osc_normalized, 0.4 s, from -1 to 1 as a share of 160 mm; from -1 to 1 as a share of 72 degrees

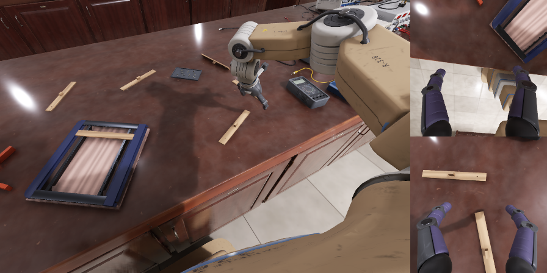R 527 -485 76, 23 -50 -83, -96 -23 -13, 106, tips 0 -61 146, 0 61 147. L 413 372 259, 0 0 -100, 18 -98 0, 126, tips 0 75 146, 0 -74 147. Base. Head -28 50. Camera 96 -36 543, 56 -30 -77, -47 -88 0

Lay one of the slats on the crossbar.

[-0.096, 0.199, -0.086, 0.213, -0.075, -0.336, -0.25, 0.000, 0.050, 0.000, 0.000, -0.100, -0.011, 0.000, 0.000, 0.000, 0.000, 0.000, 0.000, -1.00, 0.000, 0.000, 0.000, 0.000, 0.000, 0.000, 0.000, 0.000, 0.000, 0.000, 0.000]
